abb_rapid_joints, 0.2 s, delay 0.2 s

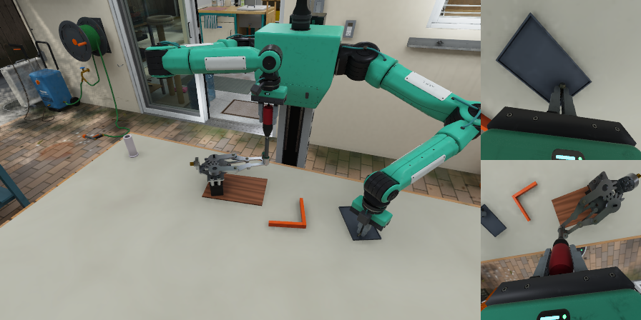R joints 98 23 -84 122 -79 93 -80, 399 -19 1073, -1 0 -100, 0 -100 0, 37. L joints 60 62 -85 103 -109 72 -168, 525 366 775, 0 0 -100, 52 86 0, 5. Torso joints 644. Base. Camera 1177 195 1510, -73 -31 -61, -37 93 -3
T_ROB_R: MoveAbsJ [97.9,22.9,-84.4,122.5,-79.1,93.1,-79.5], vmax, fine, tool0;
T_ROB_R: g_MoveTo 36.6;
T_ROB_L: MoveAbsJ [60.4,61.6,-85.1,102.5,-109.2,72.3,-167.7], vmax, fine, tool0;
T_ROB_L: g_MoveTo 4.6;
Set_torso [643.7];
Set_base [0.0,0.0,0.0];

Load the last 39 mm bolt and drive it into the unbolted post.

T_ROB_R: MoveAbsJ [97.5,22.9,-84.7,122.7,-79.7,92.8,-79.5], vmax, fine, tool0;
T_ROB_R: g_MoveTo 0.0;
T_ROB_L: g_MoveTo 0.0;
